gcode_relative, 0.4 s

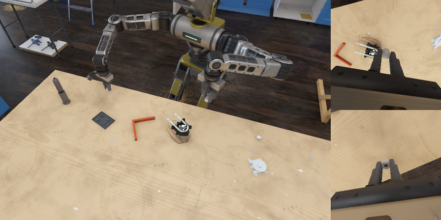R 485 -348 59, -1 0 -100, 0 -100 0, 19. L 379 265 266, 0 0 -100, 13 99 0, 19. Base. Camera 1054 530 1002, -52 -39 -76, -60 80 -1

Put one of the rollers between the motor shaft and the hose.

T1 G91 G1 X0.0 Y0.0 Z0.0 A0.0 B0.0 C0.0 S10.9
T2 G91 G1 X-33.1 Y-50.1 Z13.0 A0.3 B0.3 C-0.1 S11.3
